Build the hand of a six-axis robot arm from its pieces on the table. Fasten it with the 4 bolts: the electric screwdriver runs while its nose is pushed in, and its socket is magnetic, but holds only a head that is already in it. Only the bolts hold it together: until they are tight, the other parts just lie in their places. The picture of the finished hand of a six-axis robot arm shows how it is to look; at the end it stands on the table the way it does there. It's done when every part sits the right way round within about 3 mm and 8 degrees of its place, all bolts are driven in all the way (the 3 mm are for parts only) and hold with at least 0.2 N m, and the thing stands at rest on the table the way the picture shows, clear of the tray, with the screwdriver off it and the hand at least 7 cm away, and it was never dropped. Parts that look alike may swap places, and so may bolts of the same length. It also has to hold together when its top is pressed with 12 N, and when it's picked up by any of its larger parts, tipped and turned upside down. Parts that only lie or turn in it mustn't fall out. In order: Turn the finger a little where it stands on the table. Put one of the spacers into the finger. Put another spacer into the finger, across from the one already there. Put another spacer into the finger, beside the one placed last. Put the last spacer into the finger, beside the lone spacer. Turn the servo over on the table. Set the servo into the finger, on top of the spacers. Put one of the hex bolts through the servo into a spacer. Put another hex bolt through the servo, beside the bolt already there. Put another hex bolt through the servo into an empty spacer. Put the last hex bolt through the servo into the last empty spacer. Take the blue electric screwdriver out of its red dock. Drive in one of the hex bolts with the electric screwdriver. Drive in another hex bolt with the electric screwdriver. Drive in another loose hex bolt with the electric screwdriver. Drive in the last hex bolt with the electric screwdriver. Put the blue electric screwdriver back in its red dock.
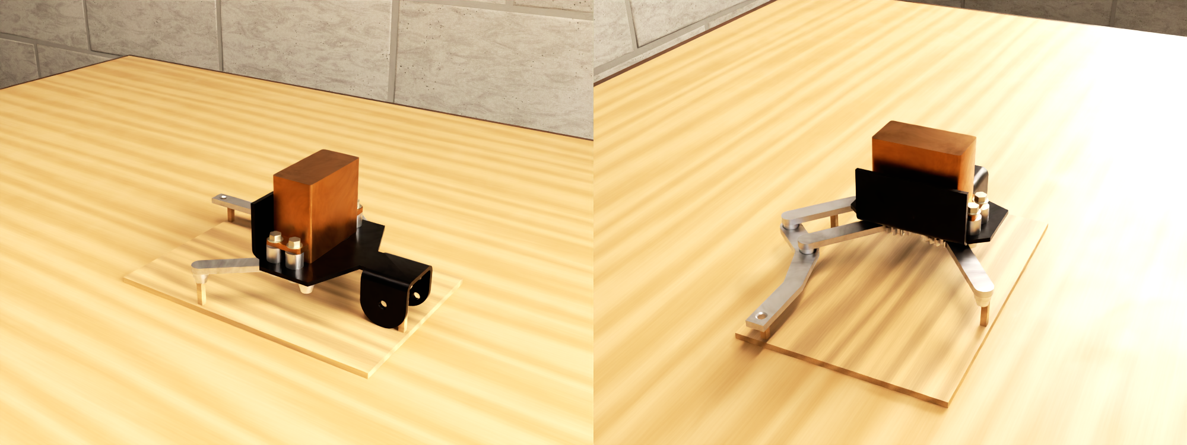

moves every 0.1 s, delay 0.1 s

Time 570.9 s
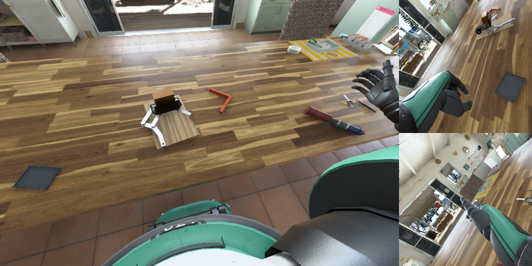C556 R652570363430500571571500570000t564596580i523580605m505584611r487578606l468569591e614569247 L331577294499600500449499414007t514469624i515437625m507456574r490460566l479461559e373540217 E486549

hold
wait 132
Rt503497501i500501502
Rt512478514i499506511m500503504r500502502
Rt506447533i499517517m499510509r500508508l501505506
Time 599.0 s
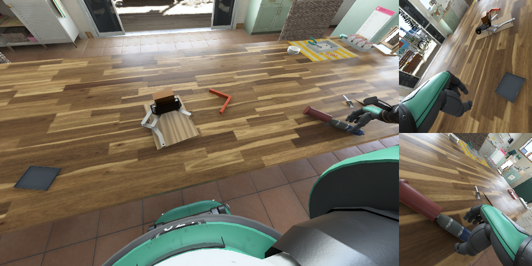C556 R680618341499600499554501584062t515508625i521585626m504586625r488587621l473588609e615566255 L331578294499600500449499414007t514469624i515437625m507456574r490460566l479461559e373540217 E486549

R500511499
hold
R500502500
Rm500499500r500499500l500499500
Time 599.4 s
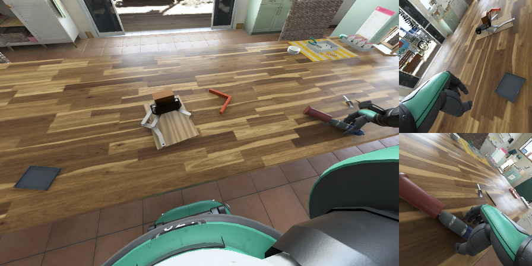C556 R680621341500600499554501584062t515508625i521585626m504586625r488587621l473588609e614567256 L331578294499600500449499414007t514469624i515437625m507456574r490460566l479461559e373540217 E486549

Rt500505500i500494500m500494500r500494500l500493500
Rt500511500i500489500m500488500r500488500l500487500
Rt500511500i500488500m500488500r500488500l500487500
Rt500510500i500488500m500488500r500488500l500487500
Rt500510500i500487500m500487500r500488500l500487500
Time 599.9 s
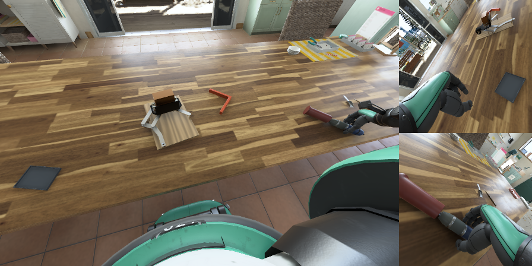C556 R680621341500600499554501584042t515517625i521575626m504575626r488576621l473575609e614567256 L331578294499600500449499414007t514469624i515437625m507456574r490460566l479461559e373540217 E486549

Rt500511500i500488500m500488500r500488500l500493500
Rt500511500i500493500m500497500r500495500l500495500
Rt500509497i500496498m500498498r500499500l500497500
Rt502521493i500491496m500496497r500497499
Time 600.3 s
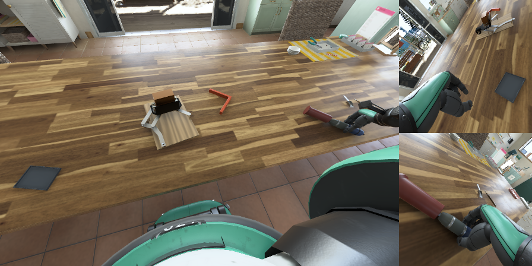C556 R680621341500600500554501584026t515523626i521564627m504564627r487565622l472564609e614567256 L331578294499600500449499414007t514469624i515437625m507456574r490460566l479461559e373540217 E486549

Rt503530488i499485494m500492496r501495498
Rt503530489i499484494m500491496l500499500
Rt502531489i499481494m500489497l500498500
Rr500496499
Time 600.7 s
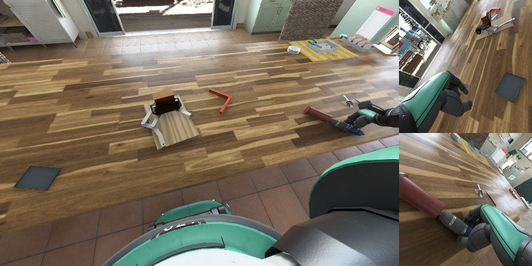C556 R680622341500600499554501584024t516526624i521565625m504565625r488565622l472562609e614567256 L331578294499600500449499414007t514469624i515437625m507456574r490460566l479461559e373540217 E486549

Rt502531488
Rl501498500
hold
Rm501490496
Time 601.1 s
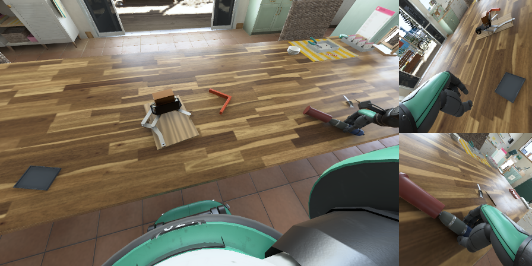C556 R680622341500600499554501584024t516525624i521564626m503564626r487565622l472561609e614567256 L331578294499600500449499414007t514469624i515437625m507456574r490460566l479461559e373540217 E486549

hold
Rl500497499
hold
hold
Rl501498500
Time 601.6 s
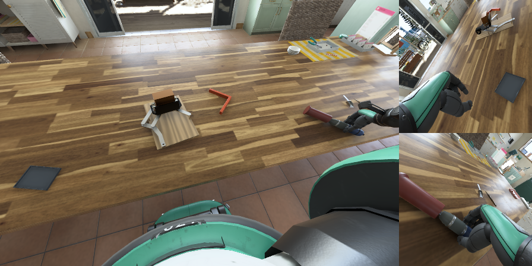C556 R680622341500600499553501585024t516525624i521564626m504564626r487564622l472560609e614567256 L331578294499600500449499414007t514469624i515437625m507456574r490460566l479461559e373540217 E486549

hold
hold
hold
hold
hold
hold
Rr501496499
Rt501531489
hold
hold
Ri500483494
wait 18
R499498500500500500500l501497499
R498492501498500496500
R496484503495500492500
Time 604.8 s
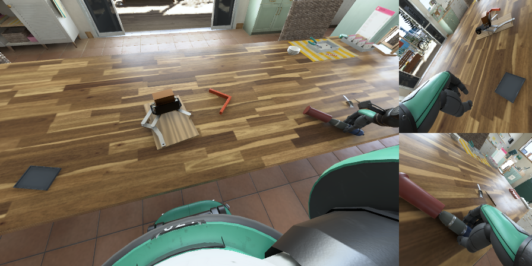C556 R679621341500600499554501584024t516525624i522564626m504564626r488564622l473560609e614567256 L331578294499600500449499414007t514469624i515437625m507456574r490460566l479461559e373540217 E486549

R494476504493500488500t500531489m501491496
R492472505492500487500
R491468507492501486500t500532489r500495498l501498500
R489465508492500485500
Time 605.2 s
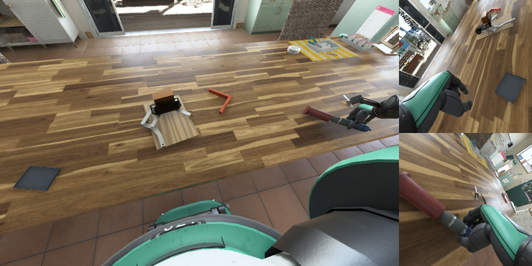C556 R678614342516598488554501584024t516525625i522564626m505564626r488564622l473559609e615566253 L331577294499600499449499414007t514469624i515437625m507456574r490460566l479461559e372540217 E486549

R487466508491500485500
R486468508491500485500r500496499l500499499
R484470510491500485500
R483471511491500486500
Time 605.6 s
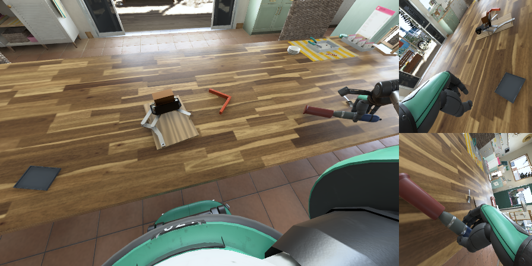C556 R674603344536590476554501584024t516524625i522564626m505564626r487564622l473559609e617561254 L331577294499600500449499414007t514469624i515437625m507456574r490460566l479461559e373540217 E486549

R482473513492500486500
R481475513492500486500l501500500
R479477514491499486500r500495498e504477518
R478479514491500486500
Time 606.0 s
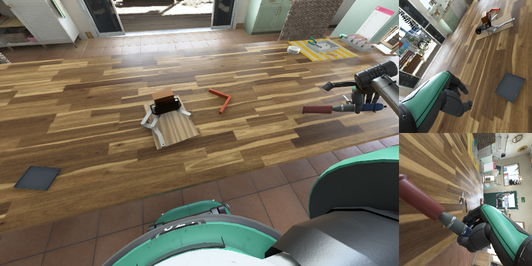C556 R669594348552578466554500584024t515524625i522564626m505564626r487564622l473560609e619555259 L331577294499600500449499414007t514469624i515437625m507456574r490460566l479461559e373540217 E486549

R478481513491500486500
R478483513491500486500r501496499
R477485514491500486500t502532488
R476486515491500486500l499500500
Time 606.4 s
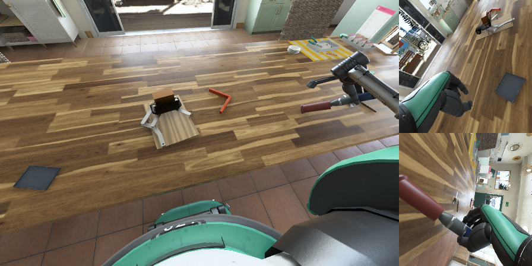C556 R661586353567561457554500584024t515524625i522564626m505564626r487564622l473560609e619550267 L331577294499600500449499414007t514469624i515437625m507456574r490460566l479461559e373540217 E486549

R475489515491500486500i498483494
R475490515491500486500
R475492515491500486500t502532489l500499500
R475494516491500486500
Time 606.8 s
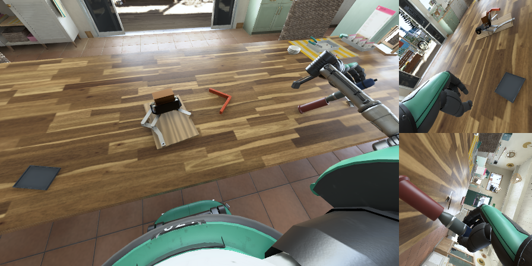C556 R652581358577541450554500584024t515525625i520564626m505564626r488564622l473560609e612556276 L331577294499600500449499414007t514469624i515437625m507456574r490460566l479461559e373540217 E486549

R475496516491500485500
R476497515492500485500
R477499514492500485500r500495498
R479500514492500486500i500485495m500492497
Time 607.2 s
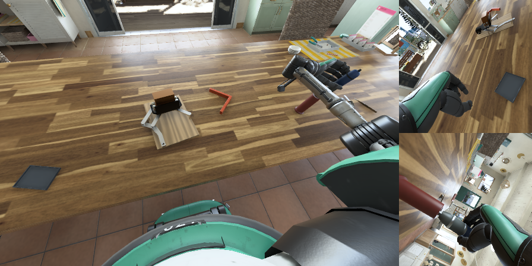C556 R643579364583518447554500584023t516525625i520563625m505563625r488564622l473560609e603561286 L331577294499600499449499414007t514469624i515437625m507456574r490460566l479461559e373540217 E486549

R481500513492500488500l499499500
R484500510494500490500r501496499
R489501506497500494500
Rt501532489
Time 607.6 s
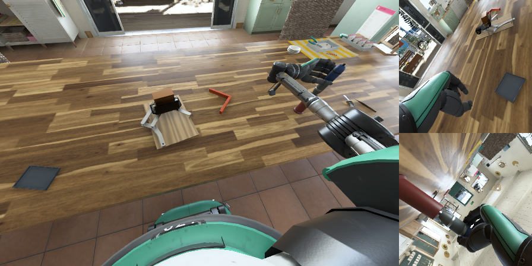C556 R635579370584498446554500584023t516525625i520563626m505563625r488564621l473560609e593563293 L331577294499600500449499414007t514469624i515437625m507456574r490460566l479461559e373540217 E486549

Ri500484494
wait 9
Rt500531489
hold
hold
hold
hold
hold
hold
Rr500496498
hold
hold
Rr500497499
Rl499498500
hold
hold
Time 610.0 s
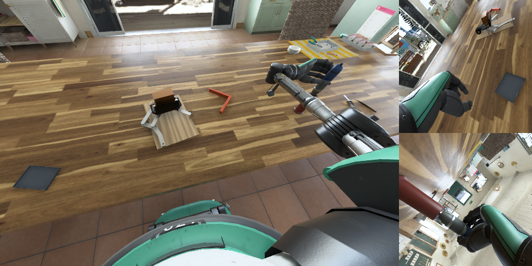C556 R635579370584497446554500584023t516525625i521563625m505563625r488564621l473560609e592563294 L331577294499600500449499414007t514469624i515437625m507456574r490460566l479461559e373540217 E486549

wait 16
Rt499531489
hold
hold
R499498500
hold
hold
hold
hold
hold
hold
Rl500497500
hold
hold
Rl500498499
hold
hold
hold
hold
Rl499499500
hold
hold
hold
Rl500498500
hold
hold
hold
hold
hold
hold
hold
Rl499498500
hold
hold
R500500500l500497499
R499502500
R499504500
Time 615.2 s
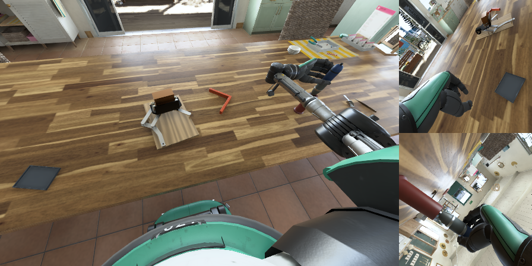C556 R635579370584497446554500584023t516525625i521563625m505563625r488564621l473560609e592563294 L331577294499600500449499414007t514469624i515437625m507456574r490460566l479461559e373540217 E486549

R499505500l499498500
R500504500
R500498500l500498500
Rl501497499
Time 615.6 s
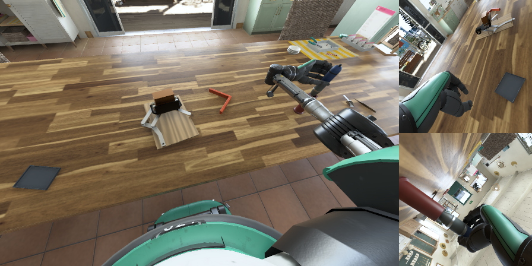C556 R635580370584497446554500584023t515525624i521563625m504563625r487564621l472561609e591564294 L331577294499600500449499414007t514469624i515437625m507456574r490460566l479461559e373540217 E486549

hold
hold
Rl500498500
hold
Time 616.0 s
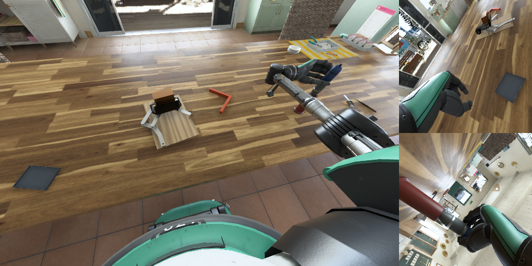C556 R635580370584497446554500584023t515525624i521563625m504563625r488564621l473560609e592564294 L331577294499600500449499414007t514469624i515437625m507456574r490460566l479461559e373540217 E486549

hold
hold
hold
hold
Rt500531489
hold
hold
Rr501497499
hold
hold
Rr500498499
hold
hold
Rr500498500
hold
hold
Rt501531489r500497499
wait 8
Rl499497499
hold
hold
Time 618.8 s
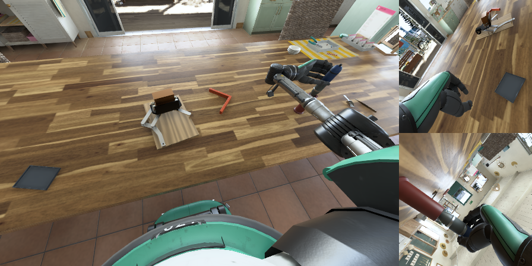C556 R635580370584497446554500584023t515525624i521563625m504563625r488564621l472561609e592564294 L331577294499600500449499414007t514469624i515437625m507456574r490460566l479461559e373540217 E486549

hold
Rl500498500
hold
hold
hold
hold
hold
hold
hold
hold
Rl500497499
hold
hold
Rl500498500
hold
hold
hold
Rr500498500
hold
hold
Rr500497499
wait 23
R499501500
R499503500
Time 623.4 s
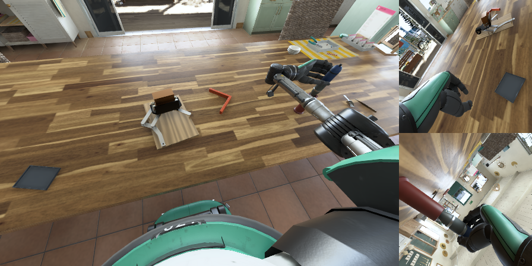C556 R635580370584497446554500584023t515525624i521563625m504563625r487564621l473561609e592564294 L331577294499600500449499414007t514469624i515437625m507456574r490460566l479461559e373540217 E486549

R499504500
R500499500m500493497l500497499
Rr501497499
hold
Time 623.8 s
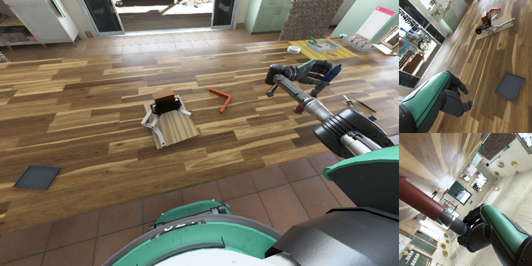C556 R635580370584497446554500584023t515525624i521563625m504563625r487564621l472561609e591564294 L331577294499600500449499414007t514469624i515437625m507456574r490460566l479461559e373540217 E486549

R500499500
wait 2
Rr500498500l500498500
hold
R499501500
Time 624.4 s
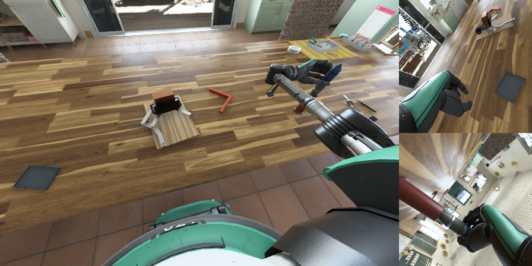C556 R635580370584497446554500584023t515525624i521563625m504563625r488564621l472561609e592564294 L331577294499600500449499414007t514469624i515437625m507456574r490460566l479461559e373540217 E486549

R499503500r500497499
R499505500l500497499
R500499500
hold
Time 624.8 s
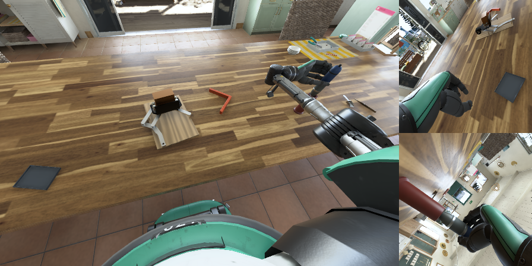C556 R635580370584497446554500584023t514525624i521563625m504564625r488564621l472561609e591564294 L331577294499600500449499414007t514469624i515437625m507456574r490460566l479461559e373540217 E486549

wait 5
Rm500493498
hold
hold
Rl501498500
hold
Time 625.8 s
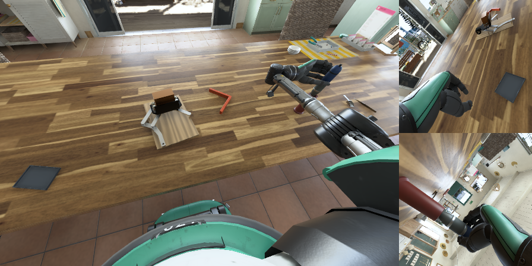C556 R635580370584497446554500584023t515525624i521563625m504563626r488564621l473561609e592564294 L331577294499600500449499414007t514469624i515437625m507456574r490460566l479461559e373540217 E486549

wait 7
Rl500498499
hold
hold
hold
hold
Rl500499500
hold
hold
Rl500498500
hold
hold
hold
R500498500
Rm501492497
R501498499l500497500
hold
R500500499
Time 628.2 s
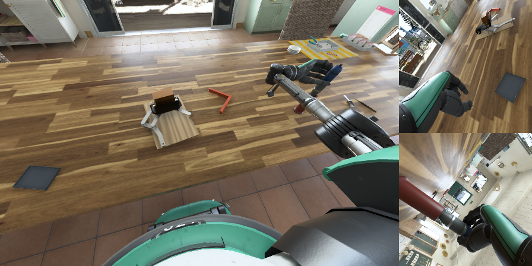C556 R635580369584497446554500584023t515525624i521563625m505563626r488564621l472561609e592564293 L331577294499600500449499414007t514469624i515437625m507456574r490460566l479461559e373540217 E486549

R500502499l500497499
R500503499
R500504500
R499504501
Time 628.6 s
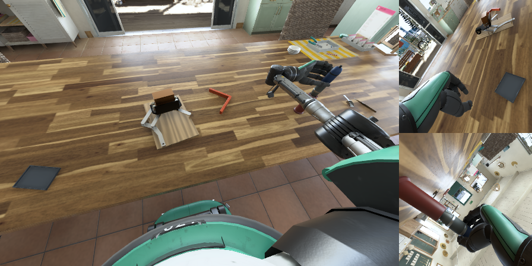C556 R635581369584497446554500584023t516525624i521563625m505563626r488564621l472560609e592564293 L331577294499600500449499414007t514469624i515437625m507456574r490460566l479461559e373540217 E486549

R499503500
R499503500l501498500
R499504501
R499505501
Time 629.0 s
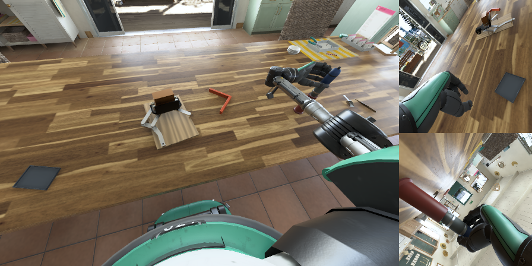C556 R635582369584497446554500584023t516525624i521563625m505563626r488564621l472561609e591564293 L331577294499600500449499414007t514469624i515437625m507456574r490460566l479461559e373540217 E486549

R499499500
hold
hold
hold
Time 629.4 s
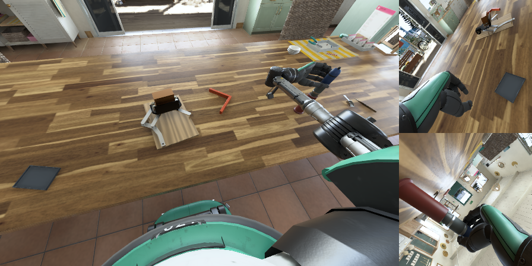C556 R635582369584497446554500584023t516525624i521563625m505563626r488564621l473561609e591564293 L331577294499600500449499414007t514469624i515437625m507456574r490460566l479461559e373540217 E486549

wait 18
Rl501497499
hold
hold
hold
Rl500498499
hold
hold
hold
hold
hold
hold
hold
hold
hold
hold
hold
Rl501498500
hold
Rm499492497
hold
hold
R498499501t500516496i499492498m501496499r500498500l500499500
Rt501500500i500499500m501500500r500499500l501500500
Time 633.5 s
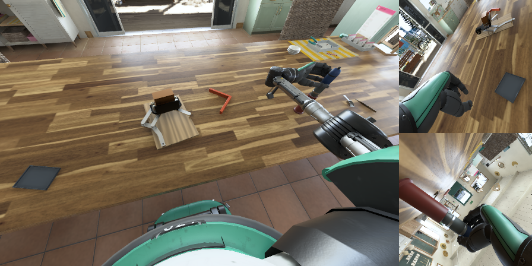C556 R635582369584497446554500584023t515525624i521563625m504563626r488564621l473561609e591564293 L331577294499600500449499414007t514469624i515437625m507456574r490460566l479461559e373540217 E486549

Rt500499500i500501500m501501500r500501500l500501500
Rt500499500i500501500m500501500r500502500l500502500
Rt499499499i500502499m500502499r500503500l500503500
Rt500498499i500502499m500503499r500503500l500503500
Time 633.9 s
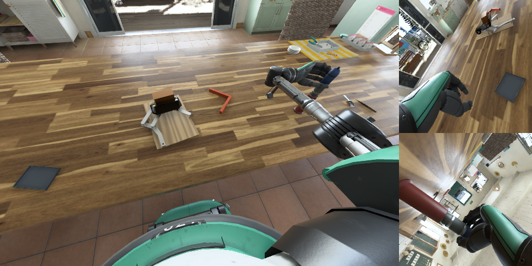C556 R635582369584498446554500584028t516523625i521565626m505565626r488566621l473563609e591564293 L331577294499600500449499414007t514469624i515437625m507456574r490460566l479461559e373540217 E486549

Rt499494499i500509499m500509499r500508500l500511500
Rt500490500i500515500m500513500r500511500l500512500
Rt500487500i500516500m500515500r500512501l499519500
Rt500487500i500514500m500515500r500514500l499518500
